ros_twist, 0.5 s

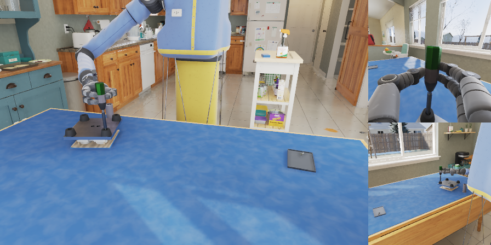R 847 -141 223, 70 72 0, 72 -70 0, 25, tips 0 -20 173, 15 28 179, -15 28 179. Base. Camera 1710 476 522, -88 -28 -38, -30 95 0

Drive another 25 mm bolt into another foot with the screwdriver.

twist: {linear: {x: -0.006, y: -0.001, z: 0.001}, angular: {x: 0.00, y: 0.00, z: 0.00}}
gripper: {position: 0.011}
thumb: {thumb_x: 0.000, thumb_y: 0.000, thumb_z: 0.000}
index: {index_x: 0.000, index_y: 0.000, index_z: 0.000}
middle: {middle_x: 0.000, middle_y: 0.000, middle_z: 0.000}
cmd_vel: {linear: {x: 0.000, y: 0.000}, angular: {z: 0.000}}
